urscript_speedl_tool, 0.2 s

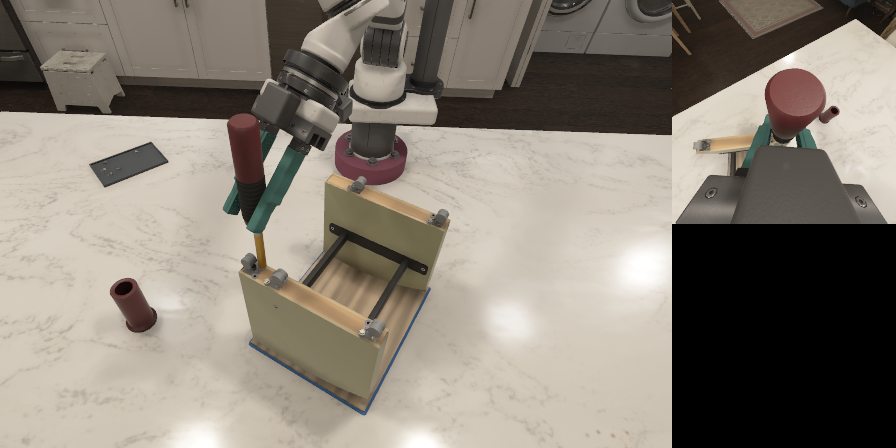R -87 318 320, -45 74 -50, -75 0 67, 30. Camera 610, 3 72 69, 100 -4 0

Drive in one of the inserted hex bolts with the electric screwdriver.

speedl(in_tool([0.000, 0.000, 0.000, 0.00, 0.00, 0.00]), a=5)
rq_move(254)
